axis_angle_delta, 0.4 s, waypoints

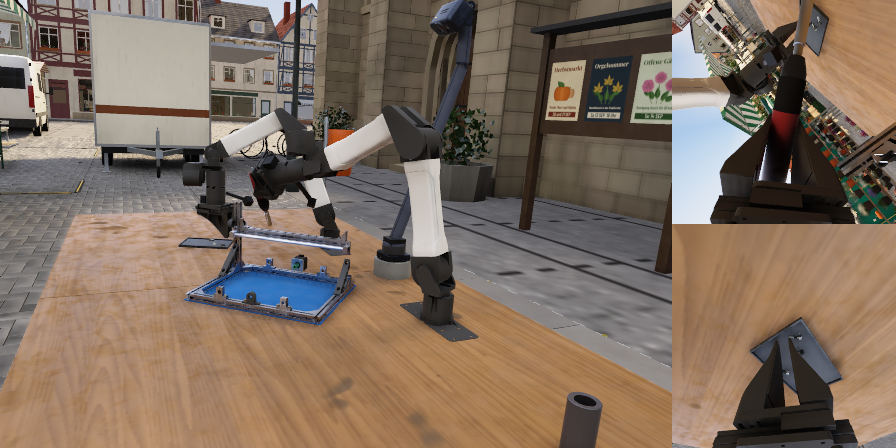R 369 -372 40, -1 0 -100, 74 68 0, 13. L 320 -181 203, 55 -80 -24, 54 56 -63, 31. Camera 655 1112 408, -39 -90 -21, -92 39 5

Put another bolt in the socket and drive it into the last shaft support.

right position: 1.1 -0.2 0.0; rotation: -0.01 0.00 -1.00 26.9
left position: 0.0 0.0 0.0; gripper: 2.1
